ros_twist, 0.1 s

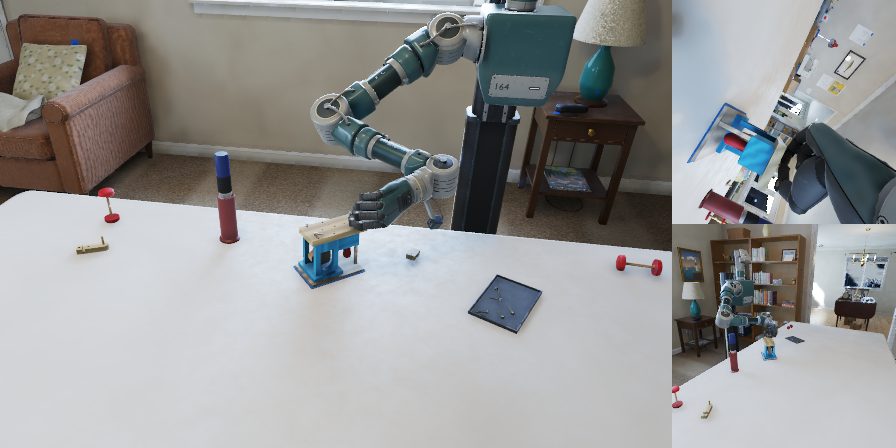R 501 -347 117, -1 -97 -23, 100 -1 1, 0, tips 18 40 106, 19 53 108, 6 45 63, -10 43 56, -22 42 51. Base. Camera 1442 -235 662, -85 -12 -51, -15 99 1

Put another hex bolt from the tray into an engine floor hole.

twist: {linear: {x: 0.000, y: 0.000, z: -0.010}, angular: {x: 0.00, y: 0.00, z: 0.00}}
gripper: {position: 0.000}
thumb: {thumb_x: 0.000, thumb_y: 0.000, thumb_z: 0.000}
index: {index_x: 0.000, index_y: 0.000, index_z: 0.000}
middle: {middle_x: 0.000, middle_y: 0.000, middle_z: 0.000}
ring: {ring_x: 0.000, ring_y: 0.000, ring_z: 0.000}
little: {little_x: 0.000, little_y: 0.000, little_z: 0.000}
cmd_vel: {linear: {x: 0.000, y: 0.000}, angular: {z: 0.00}}
